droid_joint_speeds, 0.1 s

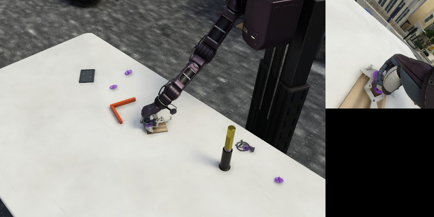R joints 31 0 -44 57 -14 -53 58, 569 -5 25, 8 -2 -100, 99 -13 8, 0, tips 14 33 90, 16 45 91, 6 38 52, -8 36 47, -18 35 43. Torso joints 768. Base. Camera 891 1119 1164, -25 -71 -66, -95 33 1

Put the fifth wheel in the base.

[-0.08, 0.01, -0.04, 0.03, -0.29, 0.10, 0.21, 1.00, 0.000, 0.000, 0.000, 0.000, 0.000, 0.000, 0.000, 0.000, 0.000, 0.000, 0.000, 0.000, 0.000, 0.000, 0.000, 0.000, 0.000, 0.000, 0.00]
